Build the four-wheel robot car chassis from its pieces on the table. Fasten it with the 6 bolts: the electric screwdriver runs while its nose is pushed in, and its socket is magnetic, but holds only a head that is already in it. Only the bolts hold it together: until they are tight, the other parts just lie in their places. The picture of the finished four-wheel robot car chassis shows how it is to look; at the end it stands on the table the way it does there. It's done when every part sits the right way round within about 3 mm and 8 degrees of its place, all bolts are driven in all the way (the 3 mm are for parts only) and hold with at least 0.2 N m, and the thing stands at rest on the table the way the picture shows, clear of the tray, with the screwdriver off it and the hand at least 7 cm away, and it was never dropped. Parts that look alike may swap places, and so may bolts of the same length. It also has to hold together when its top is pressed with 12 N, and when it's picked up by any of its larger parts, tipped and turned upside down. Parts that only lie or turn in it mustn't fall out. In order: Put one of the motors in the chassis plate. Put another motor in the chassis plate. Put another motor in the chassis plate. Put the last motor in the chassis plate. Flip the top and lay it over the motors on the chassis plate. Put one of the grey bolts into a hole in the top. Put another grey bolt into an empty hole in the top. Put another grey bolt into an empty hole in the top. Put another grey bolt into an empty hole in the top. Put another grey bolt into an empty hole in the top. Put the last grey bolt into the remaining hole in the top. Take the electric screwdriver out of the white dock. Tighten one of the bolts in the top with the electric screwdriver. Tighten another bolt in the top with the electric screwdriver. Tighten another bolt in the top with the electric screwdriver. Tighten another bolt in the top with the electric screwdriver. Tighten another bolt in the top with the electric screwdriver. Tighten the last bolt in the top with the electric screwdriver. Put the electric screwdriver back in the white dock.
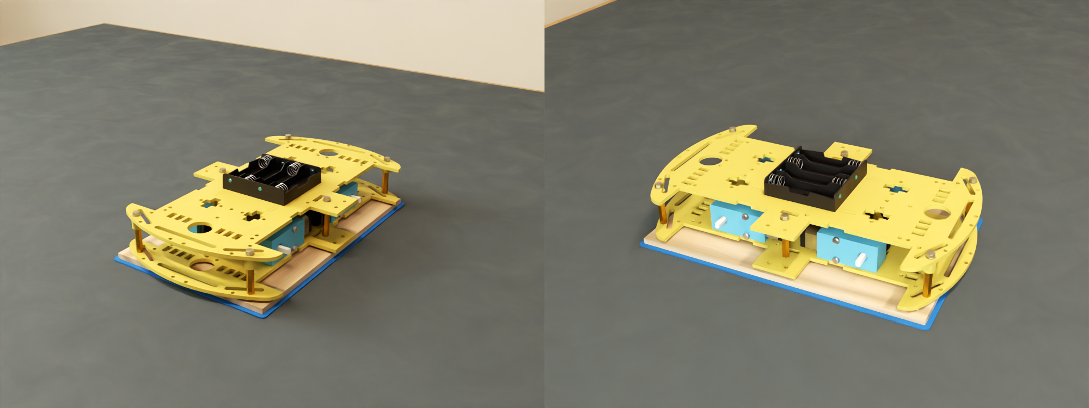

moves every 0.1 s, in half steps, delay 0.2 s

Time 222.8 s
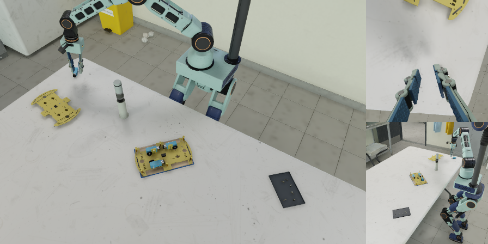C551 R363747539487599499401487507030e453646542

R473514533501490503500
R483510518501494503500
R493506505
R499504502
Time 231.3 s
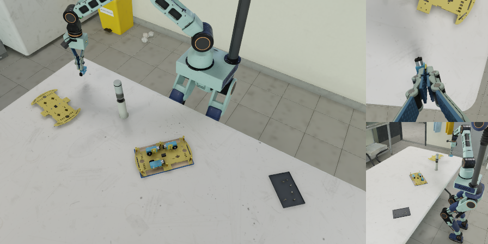C551 R377736528489599493402490517002e465631538

R564450439495516493500
R564448439493516492500
R562448438494516490500
R561450440496516491500
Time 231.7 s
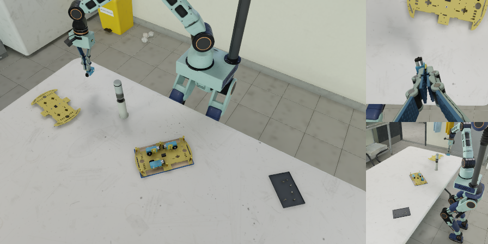C551 R391725515493599491404496529002e476622533

R564450439496516491500
R564450439496516491500
R561452440496514491500
R561450440496516491500
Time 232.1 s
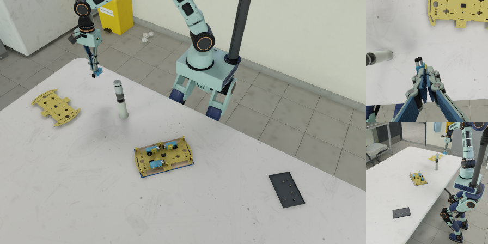C551 R404714501498599488409503541002e487616530

R564448439495516493500
R564452439494516490500
R564458439496516491500
R565462437496516491500
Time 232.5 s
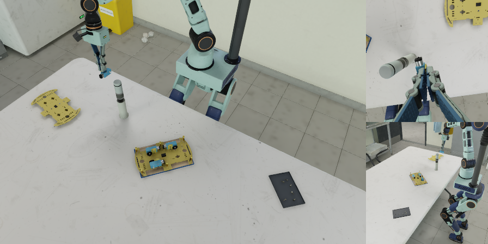C551 R418703488502599485415509552002e497611529

R569474434496516491500
R569490434497518489500
R569508434497518489500
R569522433497516489500
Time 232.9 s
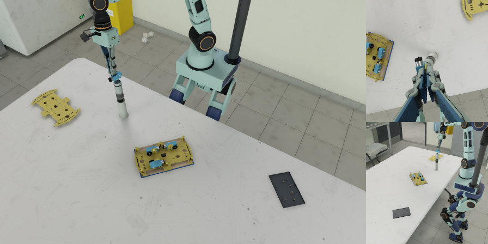C551 R433697474506598482423516562002e505609528

R566534435496516491500
R564544439496516491500
R562550442496516491500
R562552442497514492500
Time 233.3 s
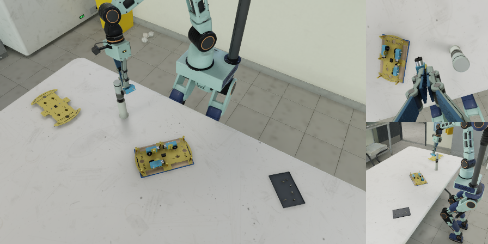C551 R446703461510597479432522570002e507608526

R563552441497514492500
R562552442498516490500
R559554443497516489500
R560554441496514491500
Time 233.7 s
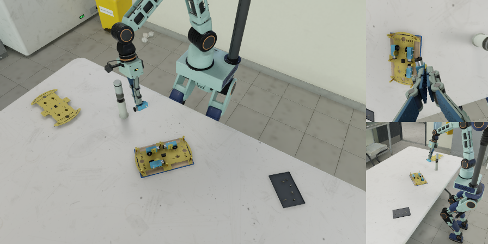C551 R461716447514596477443527578002e506610521

R560552441497514492500
R560550441498516490500
R560552441498516490500
R562554442498514490500
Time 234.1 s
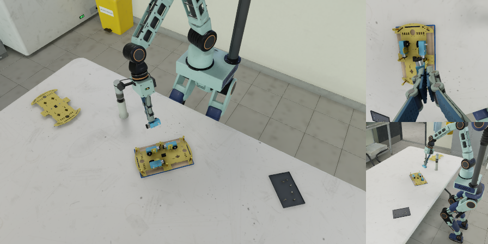C551 R474728434518595473455532583002e503612513

R562552442498514490500
R559552443497514492500
R550552452497512492500
R536548462498510495500
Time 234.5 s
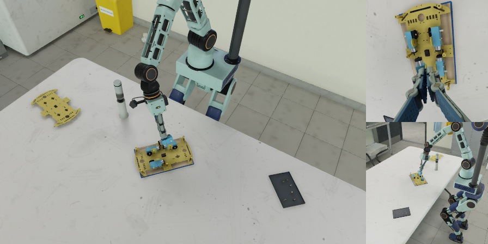C551 R488740421522593471467535587002e500617503

R522542475500506496500
R514538487499504497500
R505528496
R500516500
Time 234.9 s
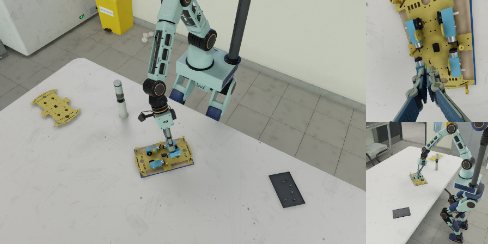C551 R494750415523592470473536589002e497623495

R499508502
hold
hold
hold
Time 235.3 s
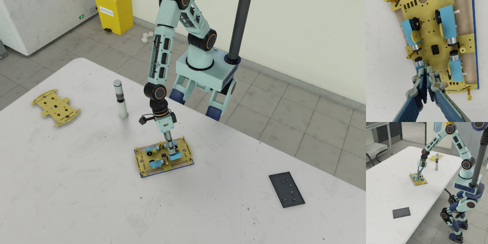C551 R494753415523592469473537589002e496624494

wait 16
R500502500
R500506500
R501508498
R501508498499500502500
R500506500
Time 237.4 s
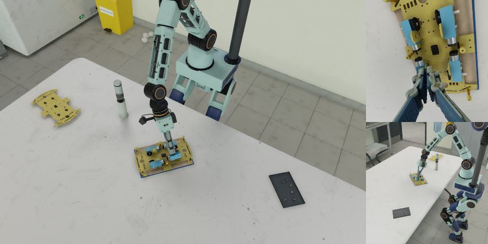C551 R494753415523592469473537589002e495624494

R501506503
R500506500
R500506500
R498502499502500501500
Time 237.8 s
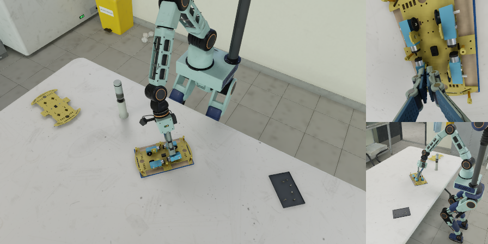C551 R494755415523592469472537589002e495625493

R496502500504500502500
R496502500504500500500
R495502502504500502500
R496502498511500506500
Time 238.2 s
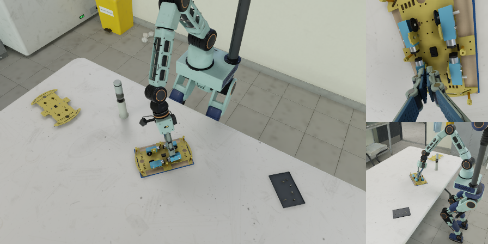C551 R494755415522593470472535589002e496625492

R499502493519500510500
R501502489524502515500
R501502489524502515500
R499502488522502514500
